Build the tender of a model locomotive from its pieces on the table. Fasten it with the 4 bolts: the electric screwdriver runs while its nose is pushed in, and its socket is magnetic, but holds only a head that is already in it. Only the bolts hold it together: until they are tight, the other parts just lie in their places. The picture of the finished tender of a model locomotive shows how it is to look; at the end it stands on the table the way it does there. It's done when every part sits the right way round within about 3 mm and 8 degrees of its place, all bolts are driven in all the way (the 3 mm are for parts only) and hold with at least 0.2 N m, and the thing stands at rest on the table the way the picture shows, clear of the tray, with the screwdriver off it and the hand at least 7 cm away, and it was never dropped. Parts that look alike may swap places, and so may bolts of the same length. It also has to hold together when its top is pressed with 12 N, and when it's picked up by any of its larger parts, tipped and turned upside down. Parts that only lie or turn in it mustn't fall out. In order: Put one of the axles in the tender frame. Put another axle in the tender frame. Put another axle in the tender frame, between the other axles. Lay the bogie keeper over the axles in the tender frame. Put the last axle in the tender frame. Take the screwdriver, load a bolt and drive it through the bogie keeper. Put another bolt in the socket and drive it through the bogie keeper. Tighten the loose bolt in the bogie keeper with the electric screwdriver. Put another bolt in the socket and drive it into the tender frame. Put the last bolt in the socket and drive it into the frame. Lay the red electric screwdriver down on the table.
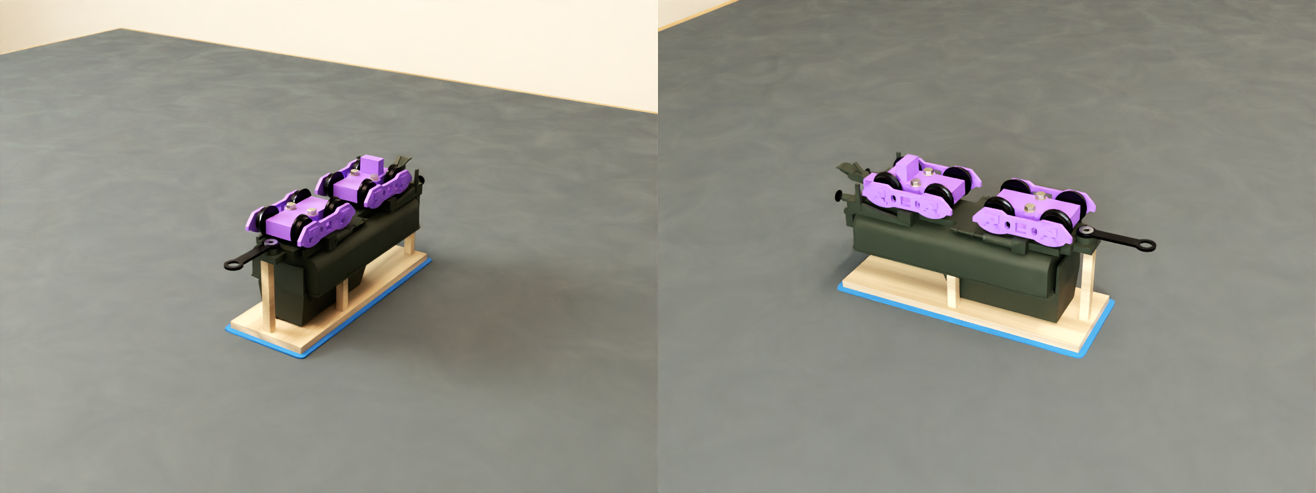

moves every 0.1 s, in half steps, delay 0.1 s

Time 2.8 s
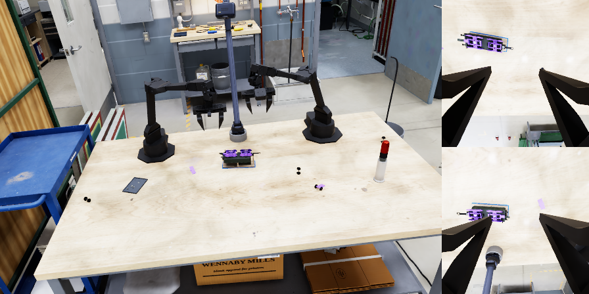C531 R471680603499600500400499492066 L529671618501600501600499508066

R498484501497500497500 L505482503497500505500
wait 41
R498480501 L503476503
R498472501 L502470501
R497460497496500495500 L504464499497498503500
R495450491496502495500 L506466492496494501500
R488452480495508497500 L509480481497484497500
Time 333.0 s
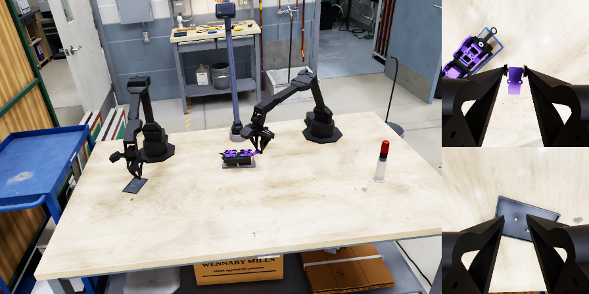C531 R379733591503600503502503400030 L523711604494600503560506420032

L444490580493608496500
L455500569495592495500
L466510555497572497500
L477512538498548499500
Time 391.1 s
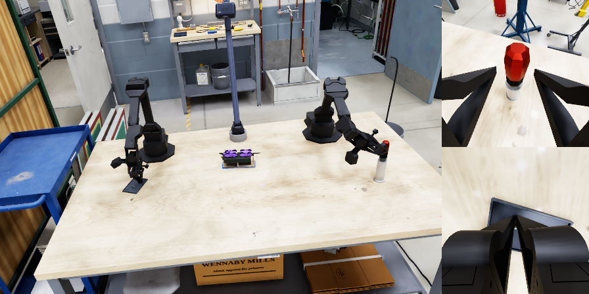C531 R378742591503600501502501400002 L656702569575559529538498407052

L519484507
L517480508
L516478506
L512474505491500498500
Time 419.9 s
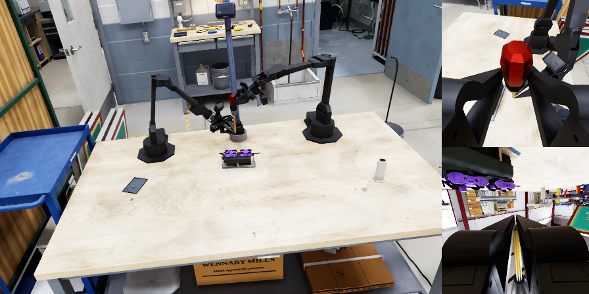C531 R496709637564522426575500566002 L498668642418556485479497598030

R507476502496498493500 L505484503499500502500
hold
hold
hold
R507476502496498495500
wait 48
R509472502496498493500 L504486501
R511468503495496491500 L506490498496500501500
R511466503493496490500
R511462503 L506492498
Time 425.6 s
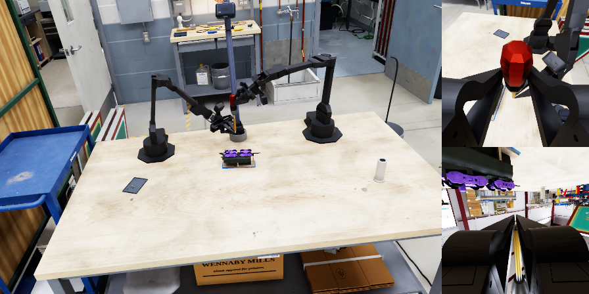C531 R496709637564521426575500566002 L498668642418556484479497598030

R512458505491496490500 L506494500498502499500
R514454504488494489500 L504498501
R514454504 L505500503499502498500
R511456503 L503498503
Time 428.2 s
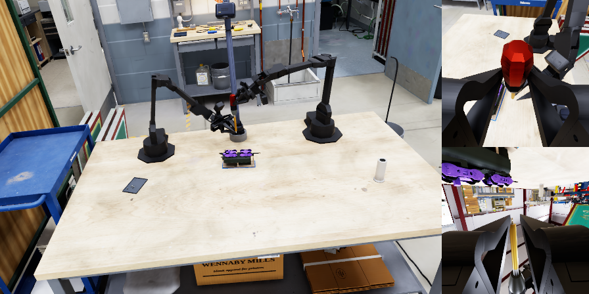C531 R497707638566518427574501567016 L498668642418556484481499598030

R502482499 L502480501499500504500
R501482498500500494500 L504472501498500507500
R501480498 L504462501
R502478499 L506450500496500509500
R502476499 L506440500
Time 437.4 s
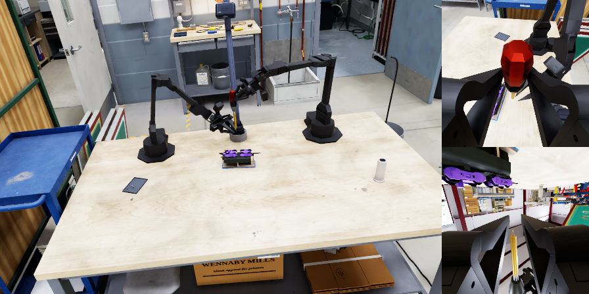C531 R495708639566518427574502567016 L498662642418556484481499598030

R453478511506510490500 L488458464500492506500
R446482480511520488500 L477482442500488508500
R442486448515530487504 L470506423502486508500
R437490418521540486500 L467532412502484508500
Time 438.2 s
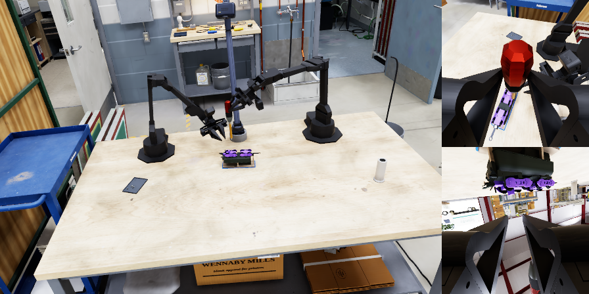C531 R479711625542527413591489540020 L492670624420556476469497595030

R415496389525562472503 L494516473
R409496393525564470500 L498504486
R403498399522566469497
R397500407522568467500
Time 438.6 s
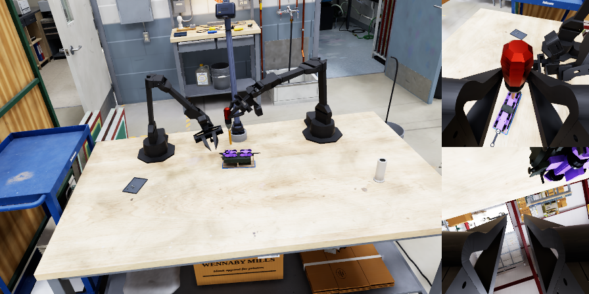C531 R463715606511538408597475502020 L491675620421556475467496594030

R391500416521570465500
R387500424520574461500
R380498430518576460500
R377500439515580456500
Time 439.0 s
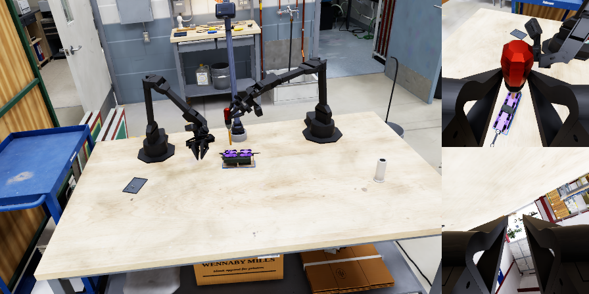C531 R447718595486547413587465467020 L491675619421556475467496594030

R373502447512584455505
R371506455511590451500
R369510462509594450500
R369510470506600446500
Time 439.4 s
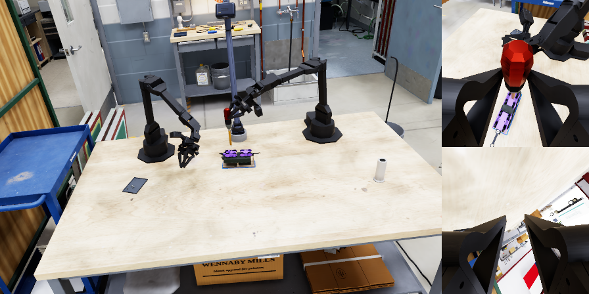C531 R427722587460560431555455430025 L491675619421556475467496594030

R372508480503606445500
R378508489499610444500
R386508495494614443500
R395506496490616443500
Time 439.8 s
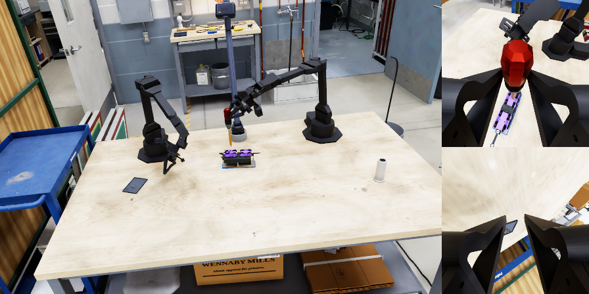C531 R404727586446577466488453413025 L491675619421556475467496594030

R405504496486616444505
R416502497485616446500
R422502495483616449500
R428500489482618451500
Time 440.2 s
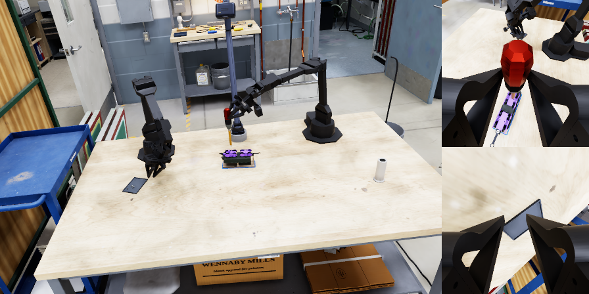C531 R391731587454588492435460436030 L491675619421556475467496594030

R431496482480618452500
R434490473478618452500
R436486464476616453500
R439486459476608459500
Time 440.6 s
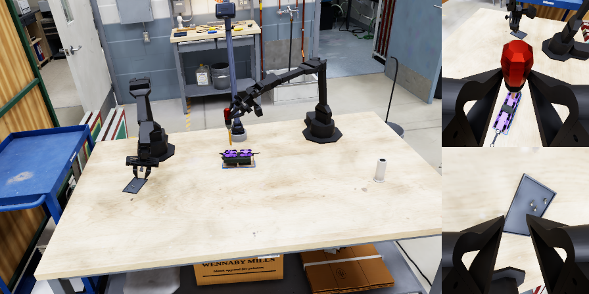C531 R381732586478597507403479492030 L491675619421556475467496594030

R441490459478594465500
R451500468482574474500
R463510479488552480500
R477514486492532488500
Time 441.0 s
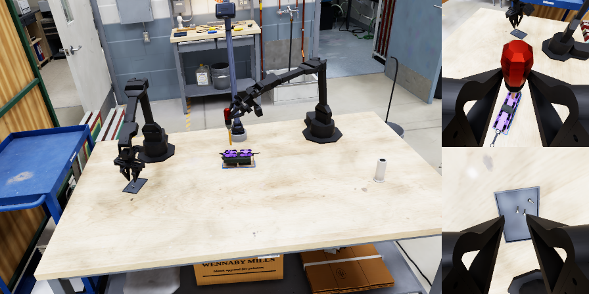C531 R373731581499600504409498541030 L491675619421556475467496594030

R489514491
R494510493
hold
hold
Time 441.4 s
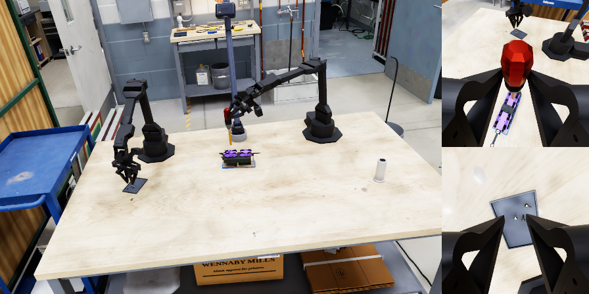C531 R371734580503600501413502549030 L491675619421556475467496594030

R499502498
hold
hold
hold
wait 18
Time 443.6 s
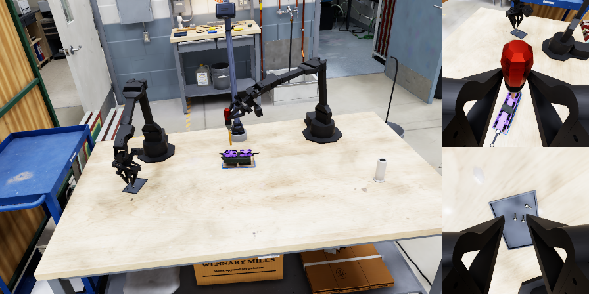C531 R371734580503600501413502549030 L491676619421556475467496594030

hold
R499500498500502500493
R502502499
R504508501
R505514503498502501493
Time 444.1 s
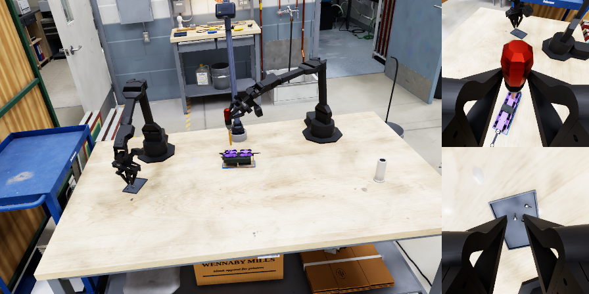C531 R371734580503600502413502550023 L491676619421556475467496594030

R507520504
R506522507500502500497
R506522507500502500500
R505520505
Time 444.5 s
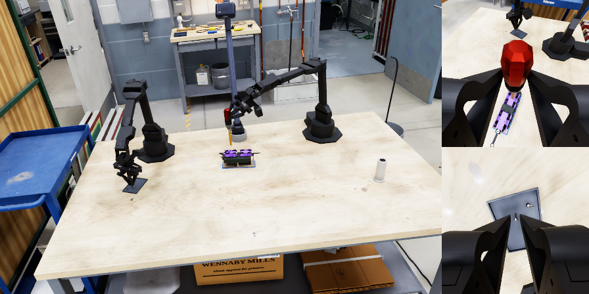C531 R371737581503600501414502551013 L491676619421556475467496594030

R505518503500502500500
hold
hold
hold
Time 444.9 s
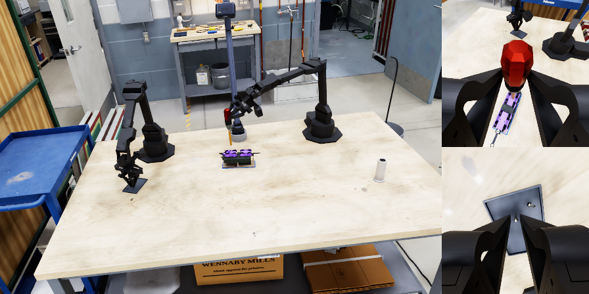C531 R372739582503600502414502551013 L491676619421556475467496594030

hold
hold
L501478498
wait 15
R501502498
R501504498
R499506498
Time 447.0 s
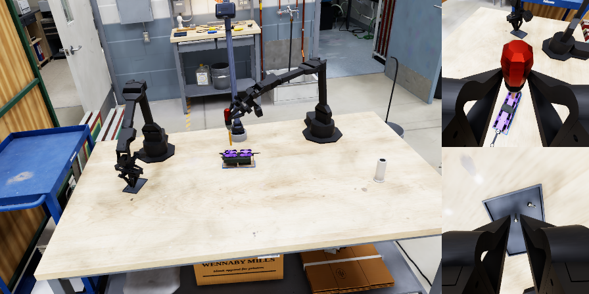C531 R372740582503600502414502551013 L491676619421556475467496594030

R499508498
R500510500
R498510501
R498510499
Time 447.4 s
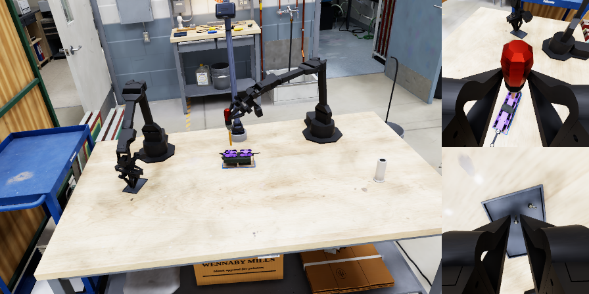C531 R372741582503600502414502551013 L491676619421556475467496594030

hold
hold
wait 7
R500508500500500500497
hold
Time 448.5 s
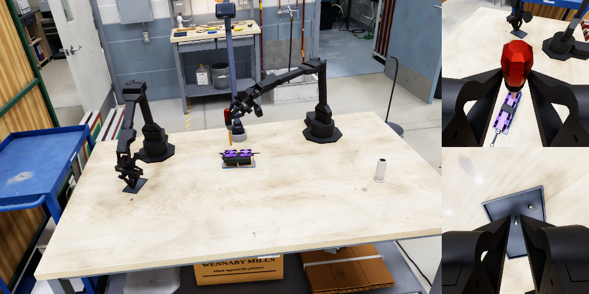C531 R372741581503600501414502551013 L491676619421557475467496594030

hold
R501508502500500500497
hold
hold
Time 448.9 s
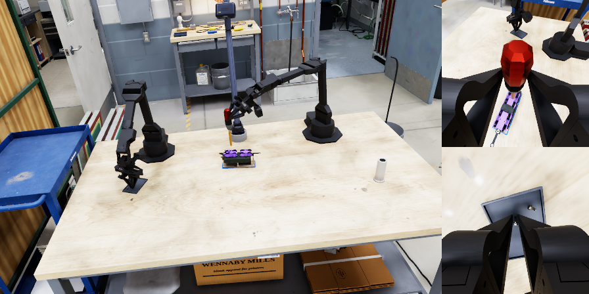C531 R371741581503600501414502551006 L491676619421557475467496594030

hold
R502508501502500499497
hold
hold
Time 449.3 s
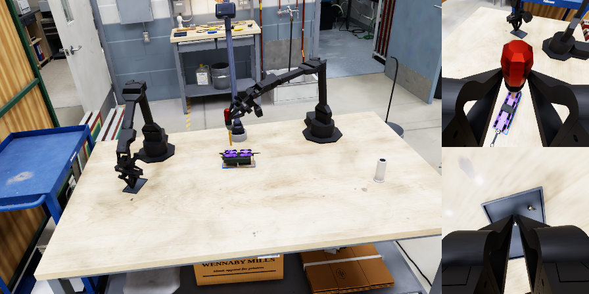C531 R371741581503600501414502551006 L491676619422557475467496594030

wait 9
R501498496498500501500
R501484489496500501500
R502476485494500502500
R503470482492500500500
R505474482
R508482483494500502500
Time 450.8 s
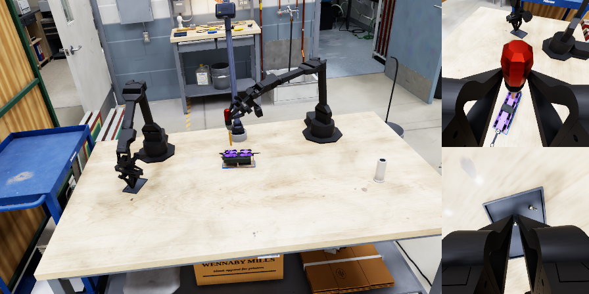C531 R372741581503600501414502551006 L491676619422557475467496594030

R510486483
R511492480
R507494481
R505498482496500501500
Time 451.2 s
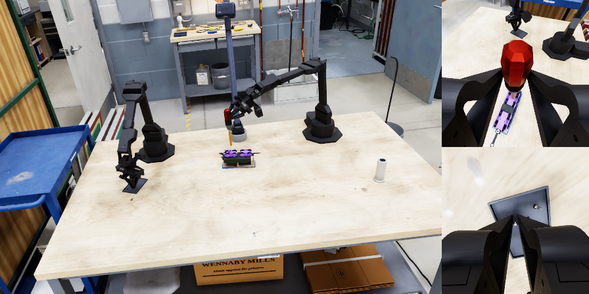C531 R373740580503600500414502551006 L491676619422557475467496594030

R503502489498500501500
R501504496500500500500
R499502498
R499502498
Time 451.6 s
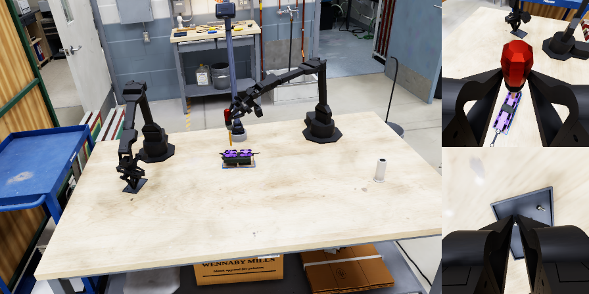C531 R374741580503600501414502551006 L491676619422557475467496594030

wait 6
R499500498
R499496496498500501500
R498490494496500501500
R497486490
R497482488494500502507
R497480488
hold
hold
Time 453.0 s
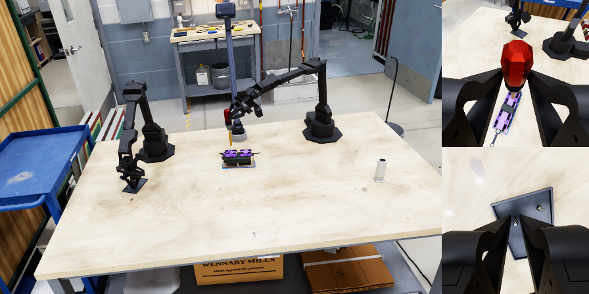C531 R374741580503600501414502551013 L491676619422557475467496594030

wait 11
R497476488
R497470488
R499464488
R498458486
R498458484
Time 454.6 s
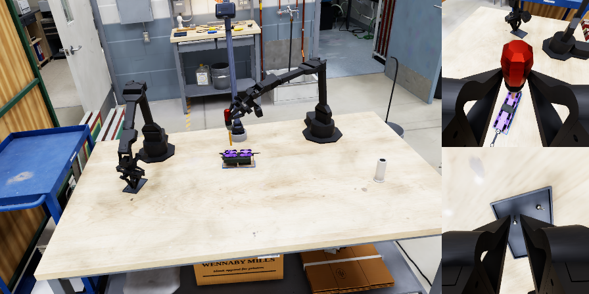C531 R374740580503600502414501551013 L491676619422557475467496594030

R498462484
hold
hold
hold
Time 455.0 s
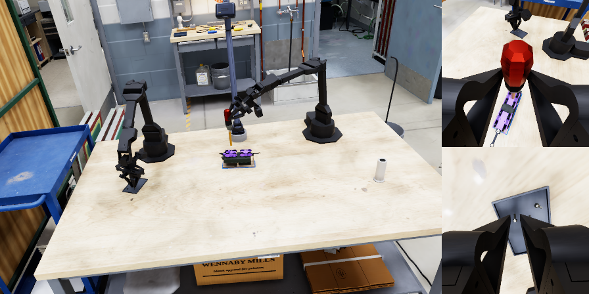C531 R374739580503600502414501551013 L491676619422557475467496594030

hold
hold
hold
hold
hold
hold
hold
hold
R498472486
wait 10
R498474486490500501503
R496482485492500500500
R495490483492502500500
R493496481494502500497
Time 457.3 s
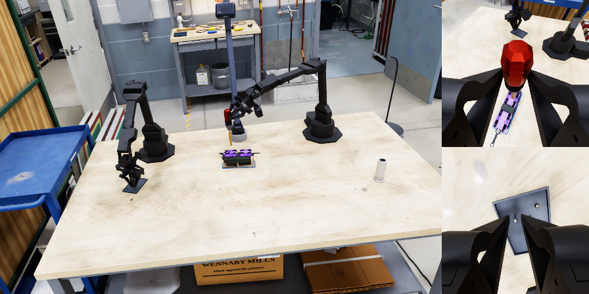C531 R374738580503600502414502551016 L491676619422557475467496594030

R493498481
R495500483
R496498487
hold
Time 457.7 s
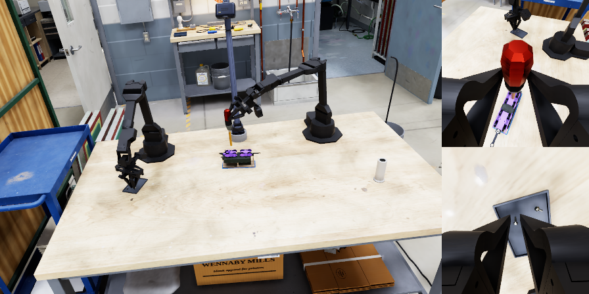C531 R373739578503600501415502552013 L491676619422557475467496594030

hold
R497494488496500501503
hold
R497494488496500501497
